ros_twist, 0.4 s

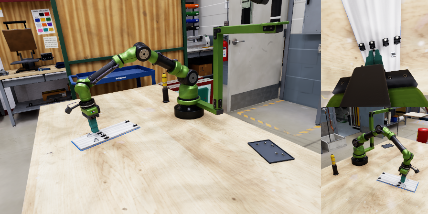R 528 -18 40, -7 -3 -100, -22 97 -1, 6. Camera 621 1013 473, -38 -86 -33, -90 43 -8

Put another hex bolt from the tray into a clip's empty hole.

twist: {linear: {x: 0.001, y: -0.007, z: -0.021}, angular: {x: 0.00, y: 0.00, z: 0.00}}
gripper: {position: 0.000}
